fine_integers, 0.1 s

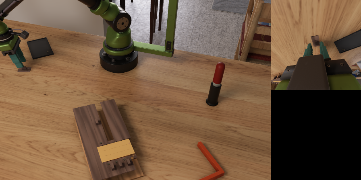R 183 -377 42, -6 20 -98, -95 -31 0, 28. Camera 1050 395 856, -70 -21 -68, -29 96 1
18312,-37686,4197,-24290,17710,2590,2820

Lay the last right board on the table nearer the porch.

18297,-37639,3947,-24288,17713,2590,1820
